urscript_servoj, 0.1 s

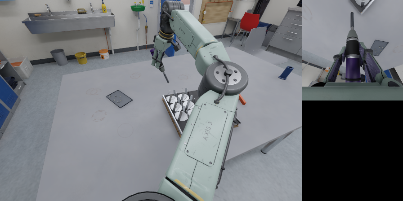R joints 40 109 -82 56 -74 90 146, 903 -70 223, 24 18 -95, -80 60 -9, 32. Torso joints 568. Base. Camera 240 -4 544, 74 -3 -67, -4 -100 0
servoj([0.6994, 1.8962, -1.4261, 0.9761, -1.2833, 1.5758, 2.5443])
rq_move(187)
set_torso([0.568])
set_base([0.000, 0.000, 0.0000])

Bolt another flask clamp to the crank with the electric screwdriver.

servoj([0.7800, 1.8831, -1.3967, 0.9411, -1.2601, 1.5467, 2.5672])
rq_move(212)
